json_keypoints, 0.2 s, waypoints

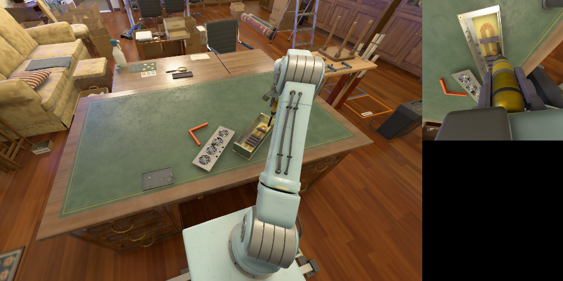R 588 -350 977, 0 1 -100, -81 -59 0, 33. Base. Camera 13 161 1524, 62 -20 -76, -30 -95 0
{"arm": {"points": [588.0, -350.8, 1097.4, 609.0, -334.7, 977.5, 566.5, -365.6, 977.4]}, "base": [0.0, 0.0, 0.000]}

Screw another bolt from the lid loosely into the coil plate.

{"arm": {"points": [589.4, -349.8, 1077.4, 597.0, -343.7, 957.4, 580.8, -355.5, 957.4]}, "base": [0.0, 0.2, 0.000]}
